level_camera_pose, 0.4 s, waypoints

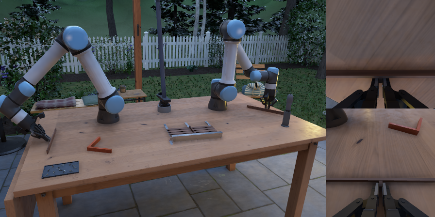R -635 583 1209, 62 77 16, 25 -1 -97, 7. L 784 579 1736, 0 100 1, -81 -1 59, 7. Camera 612, 0 32 95, 100 -1 0
R341646552562577516525499403007 L696645684500600501419499559007

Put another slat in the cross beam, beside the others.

R341646552562577516525499403000 L696646684500600501419499558000
